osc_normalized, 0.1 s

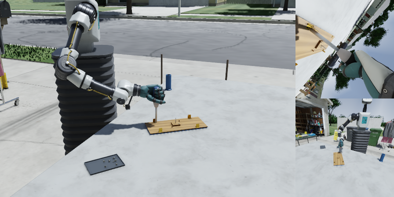R 410 -443 157, 70 -70 -12, 69 71 -11, 0, tips 35 63 103, 20 37 69, 6 34 69, -9 32 64, -22 31 61. Base. Camera 208 -1821 692, 8 93 -35, 100 -9 -1

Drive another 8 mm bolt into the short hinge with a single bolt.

[-0.014, -0.003, 0.009, 0.014, -0.039, 0.031, 1.00, 0.000, 0.000, 0.000, 0.000, 0.000, 0.000, 0.000, 0.000, 0.000, 0.000, 0.000, 0.000, 0.000, 0.000, 0.000, 0.000, 0.000, 0.000]
